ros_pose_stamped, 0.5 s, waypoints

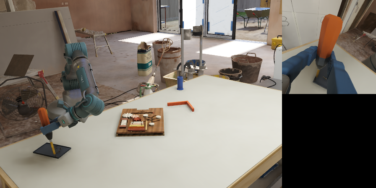R 486 -390 144, -72 -52 -45, -58 81 -1, 33. Base. Camera 1688 -878 713, -71 62 -34, 67 74 -5
pose: {position: {x: 0.4855, y: -0.3897, z: 0.1436}, orientation: {x: 0.257, y: -0.813, z: 0.164, w: 0.497}}
gripper: {position: 0.0333}
base: {forward: 0.0000, left: 0.0000, turn_left: 0.000}

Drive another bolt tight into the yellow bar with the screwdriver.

pose: {position: {x: 0.4221, y: -0.4088, z: 0.1209}, orientation: {x: 0.169, y: -0.947, z: 0.075, w: 0.263}}
gripper: {position: 0.0195}
